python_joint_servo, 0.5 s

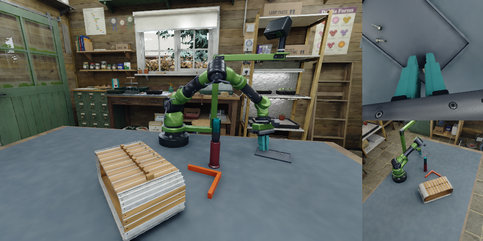R joints -50 55 58 99 -87 71 -96, 40 465 20, 17 10 -98, 50 -86 0, 13. Camera 864 198 366, -95 -17 -26, -18 98 0
arm.servo_j([-0.865, 0.958, 1.005, 1.729, -1.514, 1.243, -1.667])
arm.gripper.move(0.013)

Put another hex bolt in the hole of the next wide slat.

arm.servo_j([-0.866, 0.964, 0.999, 1.731, -1.517, 1.236, -1.662])
arm.gripper.move(0.000)
